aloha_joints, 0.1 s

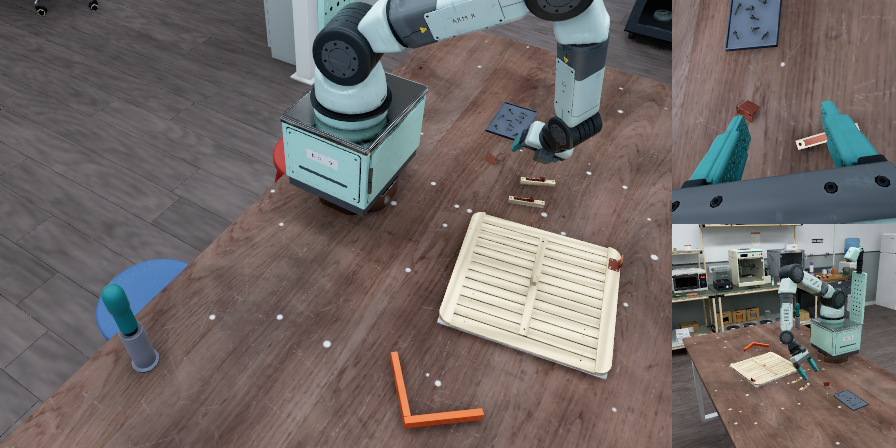R joints -9 56 15 112 49 33 51, 326 246 81, -33 52 -79, 94 27 -22, 72. Camera 485 -837 903, -37 57 -73, 84 54 0
[-0.164, 0.971, 0.265, 1.955, 0.855, 0.574, 0.897, 0.76]

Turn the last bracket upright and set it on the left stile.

[-0.463, 0.867, 0.067, 1.987, 0.786, 0.554, 1.264, 0.69]
